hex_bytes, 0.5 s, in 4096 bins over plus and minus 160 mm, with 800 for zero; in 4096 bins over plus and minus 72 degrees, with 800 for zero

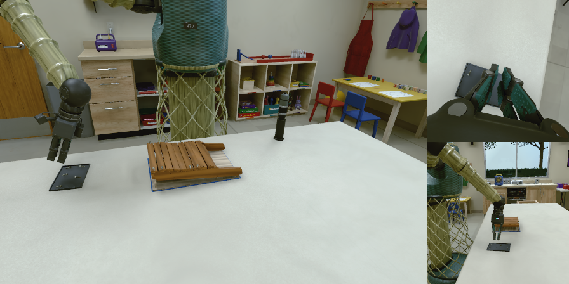R -509 432 749, -42 90 -7, -26 -5 96, 12. Base. Camera 517, 1 45 89, 100 -2 0

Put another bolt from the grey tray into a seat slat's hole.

79B80896D80F810823E51800800800
